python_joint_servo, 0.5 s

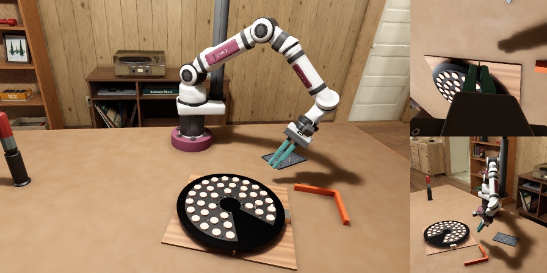R joints -50 50 86 -45 85 -107, 295 231 74, 0 -53 -85, 58 69 -43, 6. Camera 951 -117 520, -88 16 -46, 16 99 4
arm.servo_j([-0.881, 0.873, 1.496, -0.786, 1.478, -1.868])
arm.gripper.move(0.006)

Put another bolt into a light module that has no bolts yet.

arm.servo_j([-0.775, 1.023, 1.366, -1.126, 1.707, -1.531])
arm.gripper.move(0.000)
